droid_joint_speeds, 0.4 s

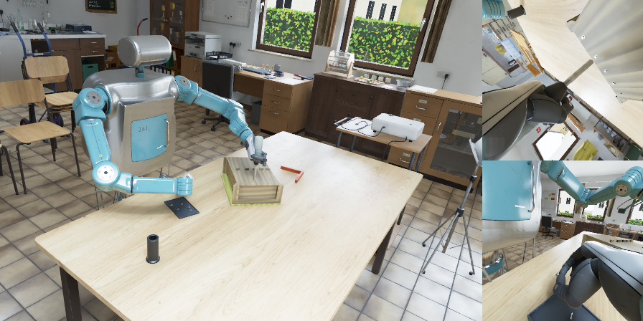R joints 49 20 -63 79 108 -81 -47, 320 -1 68, -64 12 -76, -13 96 26, 0, tips 18 39 107, 19 51 108, 7 44 66. L joints 59 55 -61 114 17 -46 -37, 617 254 227, 88 39 -28, -31 90 31, 0, tips 37 -65 102, 19 -34 72, 6 -34 71. Torso joints 290. Base. Camera 1308 -997 841, -51 76 -40, 80 59 10

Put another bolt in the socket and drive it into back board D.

[-0.09, 0.16, 0.12, 0.08, 0.27, 0.11, 0.35, 1.00, 0.000, 0.000, 0.000, 0.000, 0.000, 0.000, 0.000, 0.000, 0.000, 0.00, 0.00, 0.00, 0.00, 0.00, 0.00, 0.00, 1.00, 0.000, 0.000, 0.000, 0.000, 0.000, 0.000, -0.001, 0.000, -0.002, -0.001, 0.000, 0.000, 0.000]
